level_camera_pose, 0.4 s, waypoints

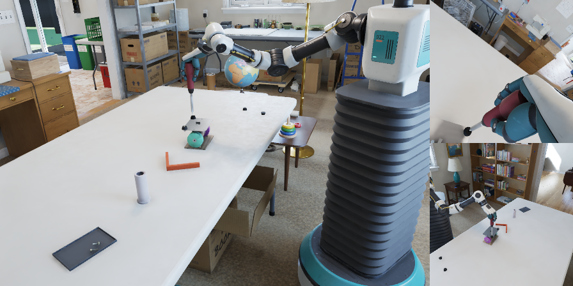R -125 395 1518, -8 100 -1, -91 -7 40, 22, tips 16 29 124, 23 65 125, 6 68 125, -10 43 56, -22 42 51. Base. Camera 682, -2 43 90, 100 4 0
R469599629492600499409493540022t500500500i500500500m500500500r500500500l500500500 B500500500

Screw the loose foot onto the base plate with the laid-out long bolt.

R469599629492600499409493540007t500518494i499492497m500489495
